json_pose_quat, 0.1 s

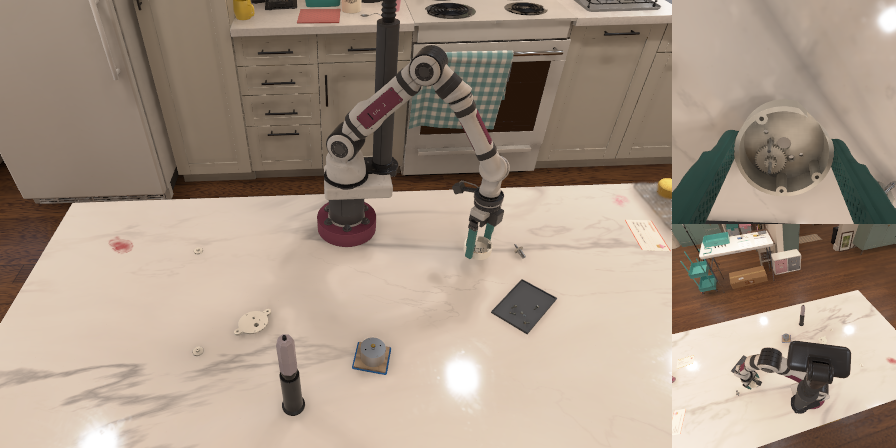R 161 337 58, 0 1 -100, -67 74 1, 70. Camera 1133 -48 964, -77 1 -64, 3 100 -2
{"arm": {"position": [0.161, 0.337, 0.058], "rotation": [0.000, -0.358, 0.934, 0.003], "gripper": 0.070}}

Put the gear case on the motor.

{"arm": {"position": [0.198, 0.324, 0.073], "rotation": [0.001, -0.360, 0.933, 0.000], "gripper": 0.060}}
